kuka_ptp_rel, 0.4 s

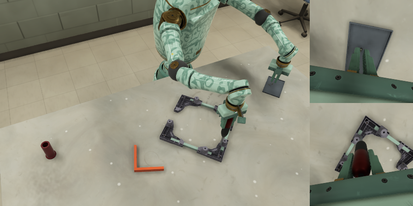R joints 88 50 -51 58 118 -137 -96, 593 -484 183, 0 0 -100, -51 -86 0, 32. L joints 85 9 -79 55 105 -106 -6, 622 84 36, -1 0 -100, 99 12 -1, 9. Torso joints 236. Base. Camera 774 -1204 1086, -41 51 -75, 78 63 0

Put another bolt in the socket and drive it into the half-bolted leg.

R: PTP_REL {A1 -0.10, A2 -0.19, A3 0.18, A4 -0.50, A5 -0.51, A6 0.30, A7 -0.58}
R: GRIP(0.0)
L: PTP_REL {A1 -1.26, A2 -0.61, A3 -0.01, A4 -1.57, A5 -1.67, A6 1.68, A7 -1.99}
L: GRIP(9.3)
